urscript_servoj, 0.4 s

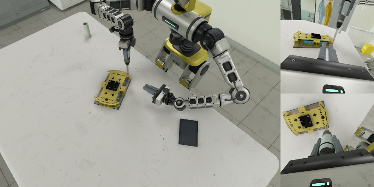R joints 91 32 -77 121 -83 102 -34, 337 -86 970, 2 -1 -100, -84 -55 -1, 35. L joints 7 58 -44 113 -24 33 -114, 347 87 854, 26 -97 -3, -97 -26 0, 10. Torso joints 357. Base. Camera 859 651 1822, -38 -46 -80, -76 65 -1
servoj([1.5798, 0.5650, -1.3353, 2.1106, -1.4519, 1.7846, -0.5960]) # right
rq_move(174) # right
servoj([0.1267, 1.0191, -0.7685, 1.9749, -0.4265, 0.5828, -1.9899]) # left
rq_move(232) # left
set_torso([0.357])
set_base([0.000, 0.000, 0.0000])

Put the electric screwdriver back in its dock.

servoj([1.6260, 0.5757, -1.3710, 2.1097, -1.4213, 1.7513, -0.6016]) # right
rq_move(198) # right
servoj([0.1300, 1.0211, -0.7736, 1.9744, -0.4203, 0.5808, -1.9958]) # left
set_torso([0.359])
set_base([0.000, 0.000, -0.0002])
